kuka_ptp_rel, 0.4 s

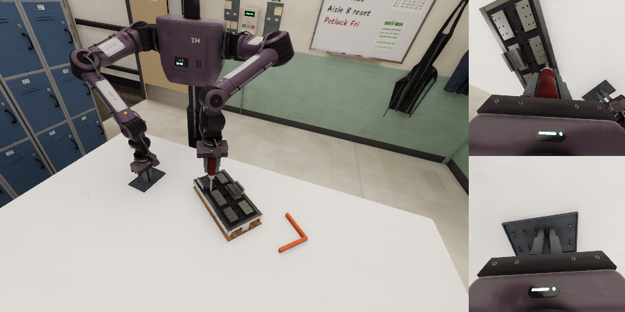R joints 78 25 -125 85 -49 -8 -95, 439 -141 18, 0 0 -100, 91 -41 0, 10. L joints 105 30 -126 92 -61 11 -15, 517 176 201, 1 0 -100, 25 -97 0, 33. Torso joints 818. Base. Camera 1137 272 753, -79 -2 -61, -9 99 9

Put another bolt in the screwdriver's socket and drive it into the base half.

R: PTP_REL {A1 -0.32, A2 -0.23, A3 -0.09, A4 -0.59, A5 0.17, A6 0.15, A7 -0.21}
R: GRIP(0.4)
L: PTP_REL {A1 -0.23, A2 -0.11, A3 -0.04, A4 -0.19, A5 0.13, A6 -0.09, A7 -0.04}
L: GRIP(23.4)
